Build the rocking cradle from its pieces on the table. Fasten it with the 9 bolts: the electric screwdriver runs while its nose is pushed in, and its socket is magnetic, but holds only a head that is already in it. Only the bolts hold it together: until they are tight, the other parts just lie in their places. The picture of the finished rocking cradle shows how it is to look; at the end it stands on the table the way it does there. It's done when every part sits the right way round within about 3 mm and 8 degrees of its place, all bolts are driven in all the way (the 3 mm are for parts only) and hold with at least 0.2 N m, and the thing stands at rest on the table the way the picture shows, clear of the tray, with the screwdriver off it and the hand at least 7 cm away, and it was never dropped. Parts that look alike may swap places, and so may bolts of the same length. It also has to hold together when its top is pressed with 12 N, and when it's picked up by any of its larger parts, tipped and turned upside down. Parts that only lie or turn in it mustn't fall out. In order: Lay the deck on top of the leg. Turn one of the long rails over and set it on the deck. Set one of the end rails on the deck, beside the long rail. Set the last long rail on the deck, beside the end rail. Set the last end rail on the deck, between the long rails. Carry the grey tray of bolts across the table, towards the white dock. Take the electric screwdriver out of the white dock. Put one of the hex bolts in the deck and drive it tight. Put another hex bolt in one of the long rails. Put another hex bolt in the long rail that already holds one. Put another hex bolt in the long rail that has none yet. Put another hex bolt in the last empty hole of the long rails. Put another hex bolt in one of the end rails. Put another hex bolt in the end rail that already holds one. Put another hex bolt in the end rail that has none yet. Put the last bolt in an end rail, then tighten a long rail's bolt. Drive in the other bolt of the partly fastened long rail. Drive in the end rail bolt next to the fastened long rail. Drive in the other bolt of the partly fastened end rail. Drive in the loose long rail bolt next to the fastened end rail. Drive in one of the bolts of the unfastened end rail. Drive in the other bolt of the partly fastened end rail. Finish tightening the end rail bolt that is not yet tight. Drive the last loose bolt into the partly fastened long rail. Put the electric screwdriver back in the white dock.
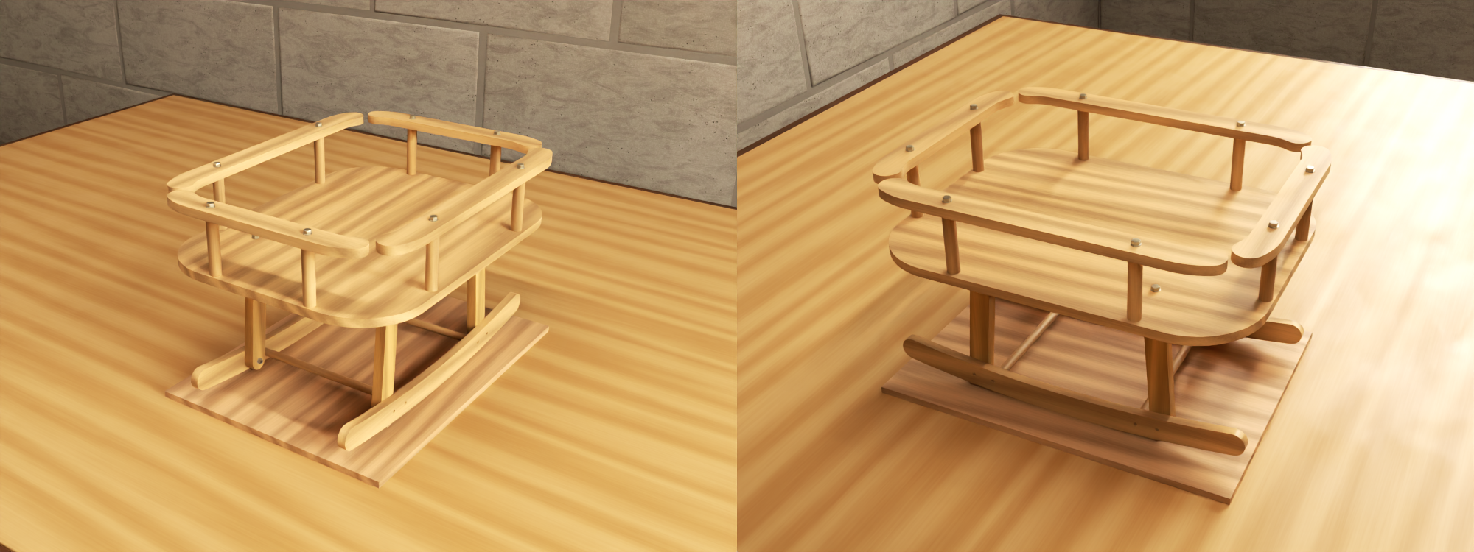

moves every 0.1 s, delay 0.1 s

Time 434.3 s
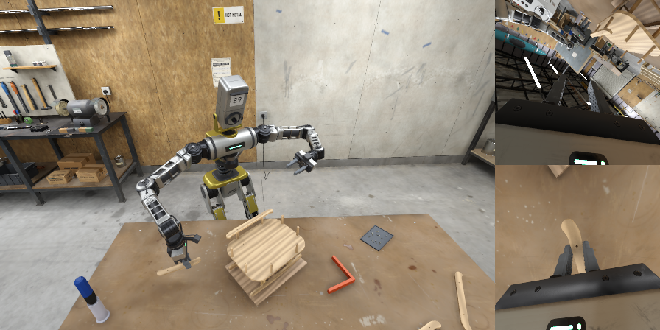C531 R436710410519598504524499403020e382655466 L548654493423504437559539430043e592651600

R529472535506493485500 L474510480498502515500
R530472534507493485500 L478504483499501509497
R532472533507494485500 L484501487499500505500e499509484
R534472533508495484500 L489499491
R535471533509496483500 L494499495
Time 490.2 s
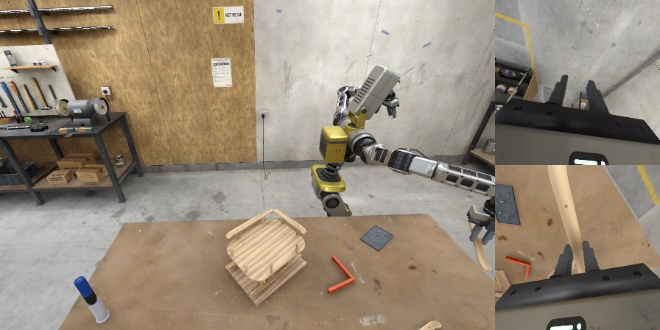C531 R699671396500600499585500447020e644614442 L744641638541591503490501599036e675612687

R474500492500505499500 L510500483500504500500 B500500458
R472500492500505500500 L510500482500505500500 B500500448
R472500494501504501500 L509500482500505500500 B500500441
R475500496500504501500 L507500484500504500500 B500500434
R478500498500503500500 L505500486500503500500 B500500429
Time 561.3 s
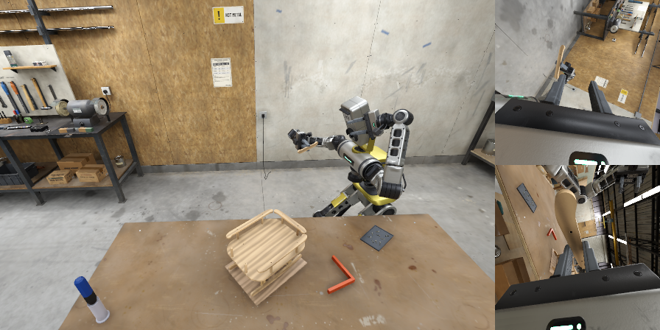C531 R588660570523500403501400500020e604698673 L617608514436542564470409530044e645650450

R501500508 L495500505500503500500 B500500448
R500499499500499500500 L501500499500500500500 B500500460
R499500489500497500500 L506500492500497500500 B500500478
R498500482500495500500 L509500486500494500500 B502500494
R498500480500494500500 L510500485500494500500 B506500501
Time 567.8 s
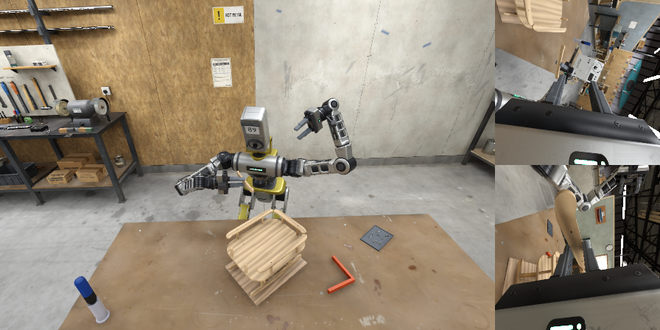C531 R496660483600500502500400501020e401699530 L557608500424543450464410477044e615648496

R497500501500501500500 L497500499500501500500 B500500568
R496500500500502500500 L496500497500502500500 B500500564
R495500500 L496500497 B500500559
R494500500500502500500 L497500497500502500500 B500500555
R494500500500502500500 L496500496500502500500 B500500551
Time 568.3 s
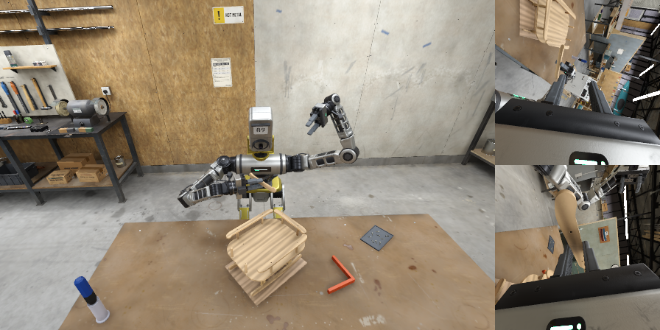C531 R516660480597501525500400501020e413699504 L571608511437543435470410469044e630648523

R494500500500502500500 L496500496500502500500 B500500546
R493500500500502500500 L496500496500502500500 B500500540
R492500499500502500500 L496500495500502500500 B500500534
R492500499500502500500 L495500494500502500500 B500500529
R493500499500502500500 L495500494500503500500 B500500524
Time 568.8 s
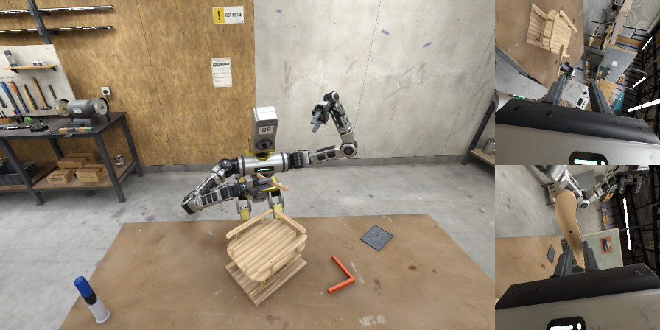C531 R527660481593501536500400501020e421699490 L578608518446543428474410466044e636649541

R493499499500503500500 L496500495500503500500 B500500518
R492500499500503500500 L496500495500503500500 B500500511
R491500499500503500500 L495500494500503500500 B500500505
R492500498 L495500494500502500500
R494500499500502500500 L496500495500502500500
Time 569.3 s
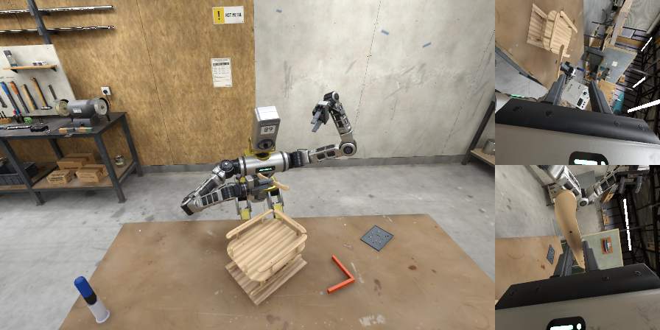C531 R527660481594501535500400501020e421699488 L578608518445543428474410466044e637649545

R496500500 Le501501502
R497500500 L499500499
R499500500
hold
hold
hold
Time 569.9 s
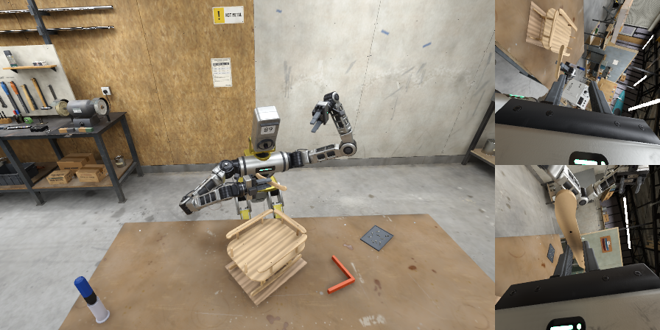C531 R525660481594501534500400501020e419699490 L577608517444543429473410466044e637649545

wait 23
R499501496499500501500
R498502490497500504500
R495503480493501507500
R492503469490501510500
R489504460487501514500
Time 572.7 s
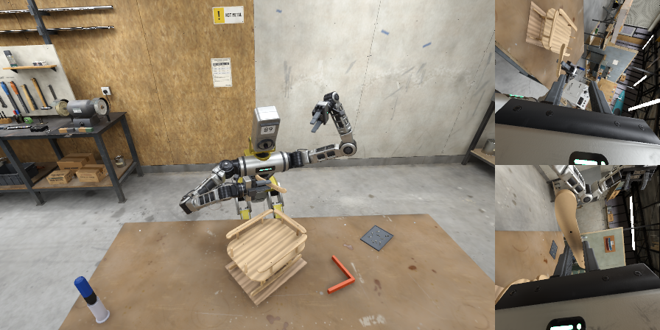C531 R524661476594508533506400506020e420696488 L577608517444543429473410466044e637649545

R487505454484501517500
R485507451483502518500
R483509451482502519500
R481510450481502520500
R479511449481502520500
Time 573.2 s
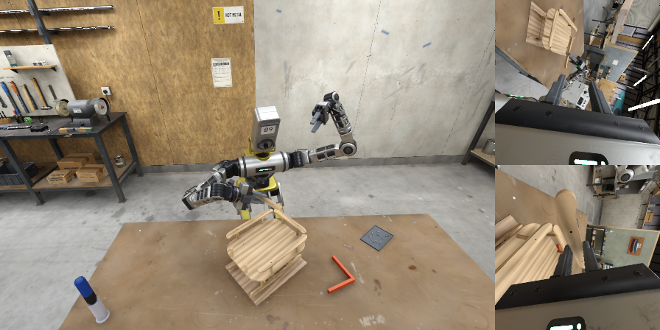C531 R515665451586545524537413533020e428682481 L577608517444543429473410466044e637649545

R477512450481502520500
R475511451480503521500
R474510451479503521500
R473510452479502522500
R473511452479502522500
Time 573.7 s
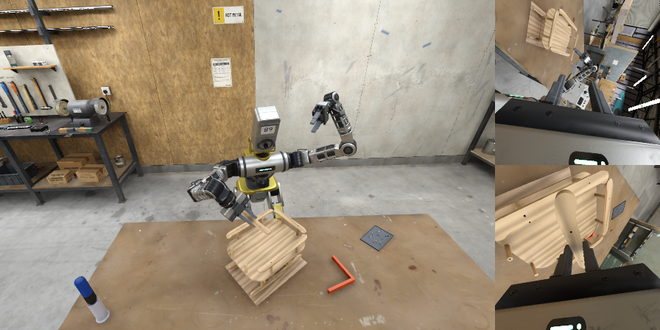C531 R501670424561579498566450556020e438667477 L577608517444543429473410466044e637649545

R476510453480502520500
R481512460483501517500
R486516470487501513500
R492519481491501508500
R495521490
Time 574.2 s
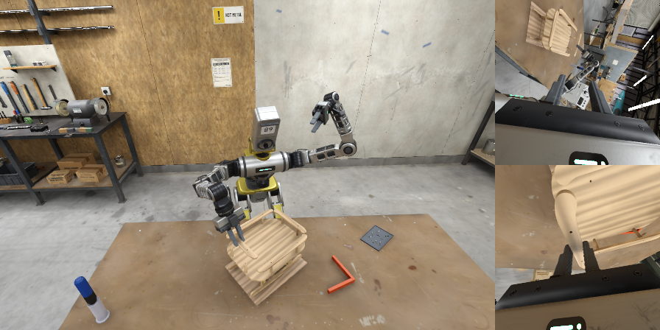C531 R489677403530591470578495563020e445662476 L577608517444543429473410466044e637649545

R498517496499500501500
R500512499
R501506501
R500502501
hold
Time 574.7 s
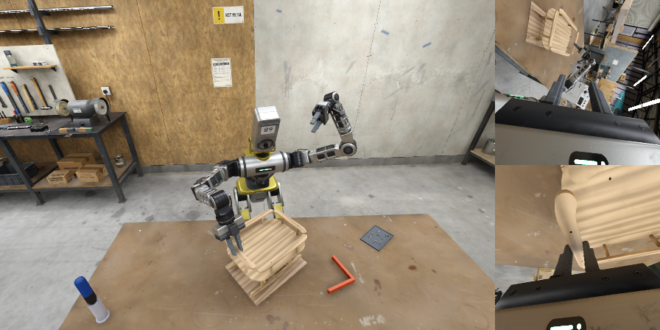C531 R488685400527591467578500562020e442666476 L577608517444543429473410466044e637649545

hold
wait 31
R500501499
R500503499
R500506500
R500508500500500499500
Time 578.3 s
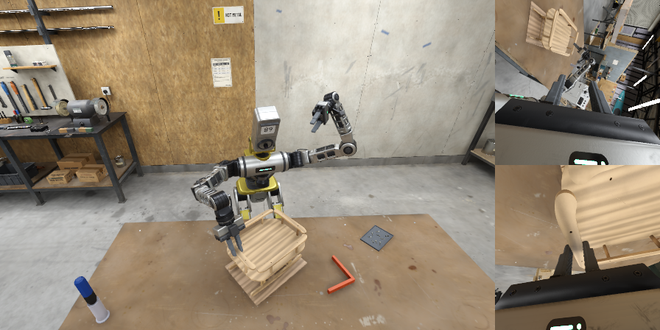C531 R488686400527591467578500562020e442666476 L577608517444543429473410466044e637649545

R500507500
R500505500
R499504501
R499503501
hold
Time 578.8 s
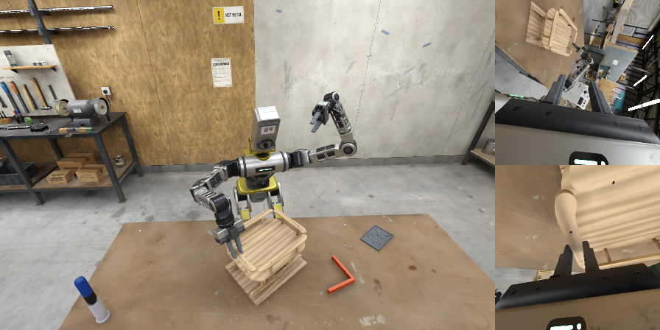C531 R487689400528590467578499562020e440668476 L577608517444543429473410466044e637649545

R500502500501500500500
R500502500501500500516
R500502500500500500500
R500501500
hold
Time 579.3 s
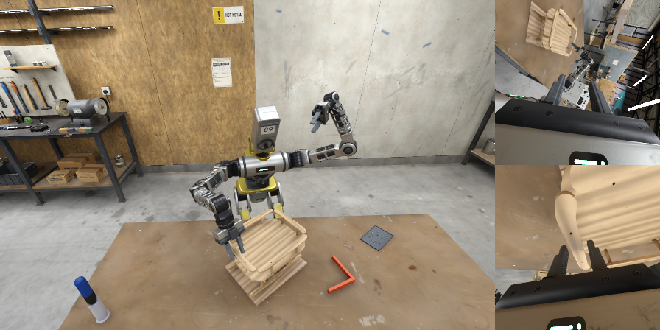C531 R487690400528590468578498562036e440669476 L577608517444543429473410466044e637649545

hold
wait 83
R500497500
R500493500
R501485500
R500478501
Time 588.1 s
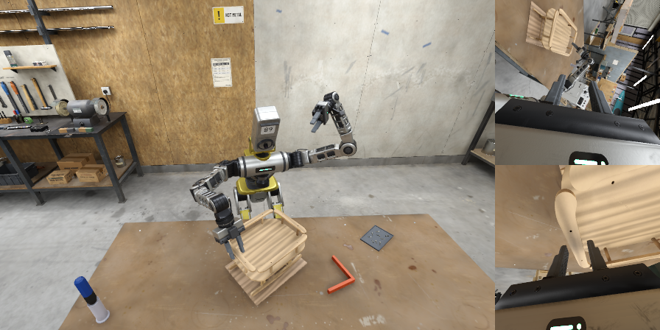C531 R487688400528590467578498562036e441668476 L577608517444543429473410466044e637649545

R500470501
R501465502
R501465501
R500468500
R500475499
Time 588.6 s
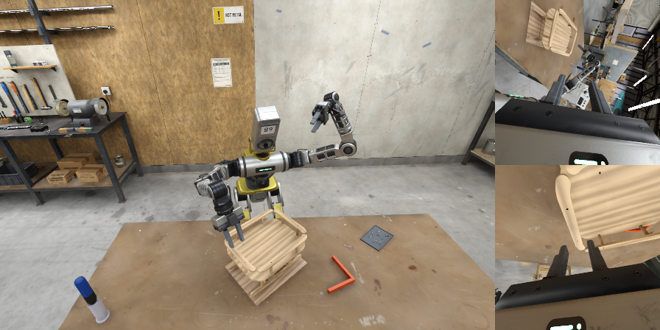C531 R488672401528590468578498563036e448658477 L577608517444543429473410466044e637649545

R500483499
R500491500
R500497500
hold
hold
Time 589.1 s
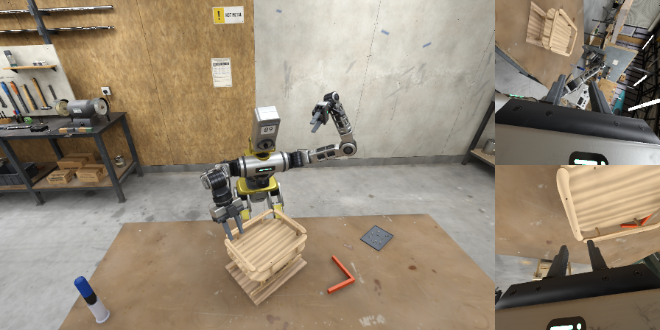C531 R488663401528590468578498562036e455651478 L577608517444543429473410466044e637649545

R500500500
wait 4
B500500502
R503500499 L501500501 B500500507
R509500499500499500500 L503500503500499500500 B500500514
R515500499500497500500 L505500506500497500500 B500500522
